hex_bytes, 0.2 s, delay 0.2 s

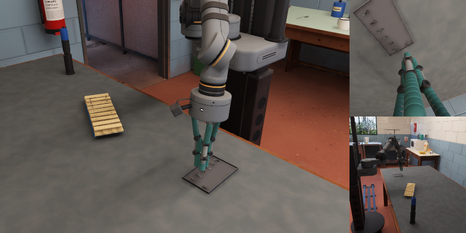R 78 529 690, -7 99 -13, 88 1 -47, 10. Base. Camera 612, 1 49 87, 100 -1 0

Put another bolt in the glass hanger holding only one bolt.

7FB809808800800800EB6800800800
